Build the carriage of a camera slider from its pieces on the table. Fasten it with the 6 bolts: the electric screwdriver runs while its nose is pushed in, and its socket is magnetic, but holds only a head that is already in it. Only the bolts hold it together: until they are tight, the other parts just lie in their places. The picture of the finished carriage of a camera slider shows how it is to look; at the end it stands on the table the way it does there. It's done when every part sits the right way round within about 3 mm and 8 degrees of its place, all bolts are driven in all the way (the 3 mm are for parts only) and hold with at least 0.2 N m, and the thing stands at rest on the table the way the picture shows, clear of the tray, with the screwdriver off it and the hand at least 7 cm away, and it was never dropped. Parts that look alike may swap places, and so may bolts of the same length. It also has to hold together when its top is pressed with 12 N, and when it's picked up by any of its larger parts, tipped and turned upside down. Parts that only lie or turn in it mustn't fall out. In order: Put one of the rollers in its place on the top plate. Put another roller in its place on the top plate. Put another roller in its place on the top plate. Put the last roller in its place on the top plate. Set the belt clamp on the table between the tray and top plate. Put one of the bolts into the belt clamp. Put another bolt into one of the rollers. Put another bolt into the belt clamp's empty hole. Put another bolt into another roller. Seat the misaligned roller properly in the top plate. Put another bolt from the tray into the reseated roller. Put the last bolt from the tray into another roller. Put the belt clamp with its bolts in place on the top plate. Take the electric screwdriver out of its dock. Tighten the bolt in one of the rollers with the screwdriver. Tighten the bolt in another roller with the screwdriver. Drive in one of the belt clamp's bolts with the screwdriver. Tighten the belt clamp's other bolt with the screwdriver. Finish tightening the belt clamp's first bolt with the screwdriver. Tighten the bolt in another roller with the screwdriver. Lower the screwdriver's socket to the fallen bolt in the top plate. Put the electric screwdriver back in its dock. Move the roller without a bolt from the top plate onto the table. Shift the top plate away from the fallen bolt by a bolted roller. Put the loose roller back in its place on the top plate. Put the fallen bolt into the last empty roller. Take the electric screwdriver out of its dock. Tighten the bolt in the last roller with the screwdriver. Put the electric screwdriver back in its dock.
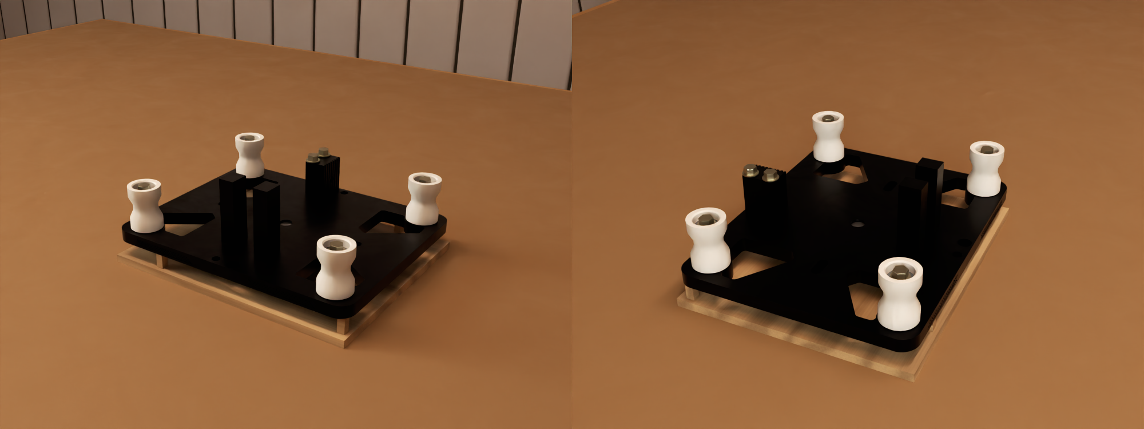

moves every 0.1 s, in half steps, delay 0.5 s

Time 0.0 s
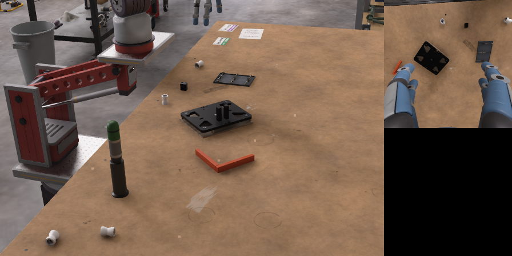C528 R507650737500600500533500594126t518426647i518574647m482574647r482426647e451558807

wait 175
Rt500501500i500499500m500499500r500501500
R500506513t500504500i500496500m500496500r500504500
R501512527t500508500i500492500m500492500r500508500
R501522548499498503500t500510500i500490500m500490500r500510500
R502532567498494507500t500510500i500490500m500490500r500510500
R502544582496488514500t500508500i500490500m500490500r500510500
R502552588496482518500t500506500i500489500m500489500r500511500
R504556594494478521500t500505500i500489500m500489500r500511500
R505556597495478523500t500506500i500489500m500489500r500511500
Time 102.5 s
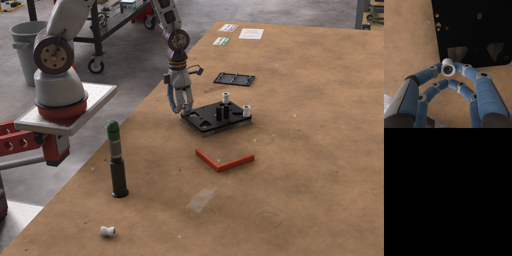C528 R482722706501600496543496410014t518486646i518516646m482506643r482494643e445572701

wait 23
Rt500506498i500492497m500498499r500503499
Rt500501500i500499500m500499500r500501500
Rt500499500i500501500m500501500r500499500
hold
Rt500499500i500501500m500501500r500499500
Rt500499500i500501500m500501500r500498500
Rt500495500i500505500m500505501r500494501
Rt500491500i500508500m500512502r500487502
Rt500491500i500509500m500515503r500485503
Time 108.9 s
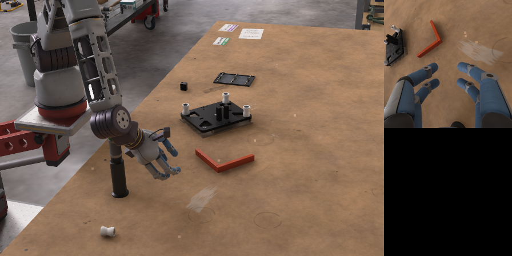C528 R474713595558571540513541410037t518474647i518526647m482526647r482474647e417589617

R443504439483518470500
R445504443480520473500
R447502442479520475500
R446504440477520476500
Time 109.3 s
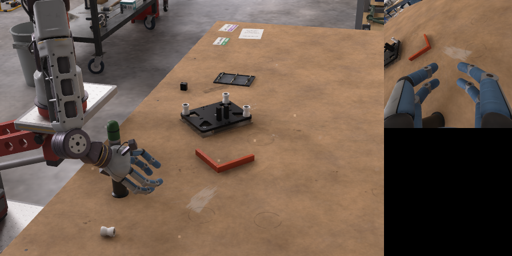C528 R463712580577557528511532406037t518474647i518526647m482526647r482474647e404595607

R445510436476520479500
R447514438478520484500
R450520441482516491500
R461526454488512496500
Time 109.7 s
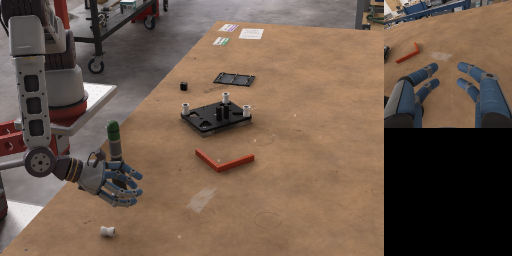C528 R452713567590543510503517402037t518474647i518526647m482526647r482474647e392601601

R476534472
R490530489
R494516496
R497504499
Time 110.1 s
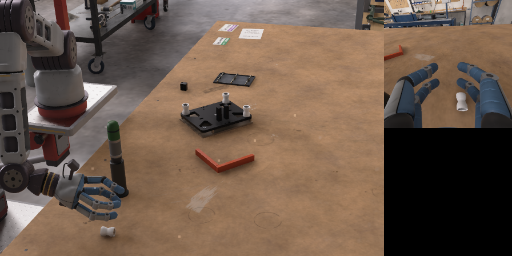C528 R441715553594532493491503400037t518474647i518526647m482526647r482474647e383608596

hold
hold
hold
hold
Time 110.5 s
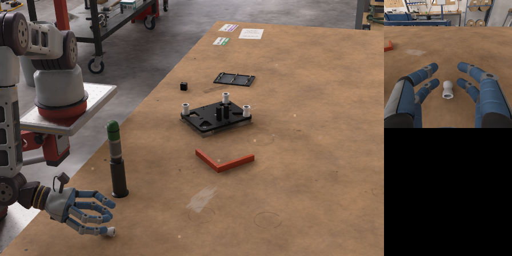C528 R438720549595531489489500401037t518474647i518526647m482526647r482474647e380614593

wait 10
R500508500
R501522502500502500500
R501530502
R501530502
R501524502
hold
hold
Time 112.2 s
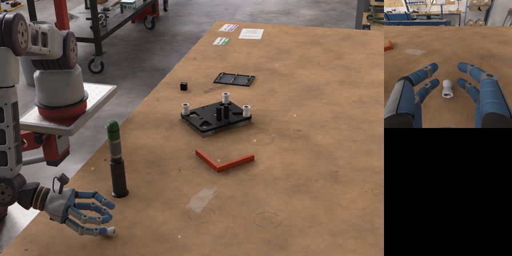C528 R438721549594531489489500401037t518474647i518526647m482526647r482474647e380616592

Rt500502500i500498500m500498500r500502500
Rt500506500i500495500m500495500r500506500
Rt500509500i500491500m500491500r500509500
Rt500506500i500495500m500495500r500506500
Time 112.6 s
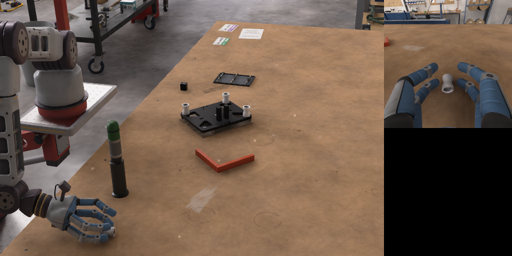C528 R438727550594531489488500401037t518474647i518526647m482526647r482474647e380619591

Rt500506500i500494500m500495500r500506500
Rt500502499i500498499m500498499r500502499
Rt500505498i500493498m500493498r500507498
Rt500508497i500488496m500488496r500512496
